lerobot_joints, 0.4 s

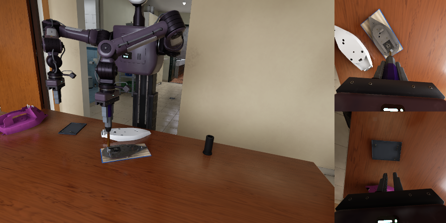R joints 111 67 -125 118 -73 0 -156, 401 -306 171, 1 0 -100, 91 41 0, 15. L joints 108 14 -124 87 -61 18 72, 517 69 179, 0 0 -100, 100 -1 0, 29. Torso joints 763. Base. Camera 1191 495 493, -92 -22 -32, -26 96 8
{"right_j1.pos": 111.2, "right_j2.pos": 66.8, "right_j3.pos": -124.8, "right_j4.pos": 117.6, "right_j5.pos": -72.6, "right_j6.pos": -0.1, "right_j7.pos": -156.1, "right_grip.pos": 14, "left_j1.pos": 108.0, "left_j2.pos": 14.3, "left_j3.pos": -124.1, "left_j4.pos": 87.3, "left_j5.pos": -61.0, "left_j6.pos": 18.4, "left_j7.pos": 71.8, "left_grip.pos": 26, "t1.pos": 762.8, "forward.pos": 0.0, "left.pos": 0.0, "turn_left.pos": 0.0}

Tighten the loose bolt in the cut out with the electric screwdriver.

{"right_j1.pos": 111.3, "right_j2.pos": 66.9, "right_j3.pos": -124.8, "right_j4.pos": 117.7, "right_j5.pos": -72.7, "right_j6.pos": 0.0, "right_j7.pos": -156.1, "right_grip.pos": 14, "left_j1.pos": 108.4, "left_j2.pos": 14.0, "left_j3.pos": -124.1, "left_j4.pos": 88.0, "left_j5.pos": -60.8, "left_j6.pos": 18.5, "left_j7.pos": 72.7, "left_grip.pos": 0, "t1.pos": 762.1, "forward.pos": 0.0, "left.pos": 0.0, "turn_left.pos": 0.0}
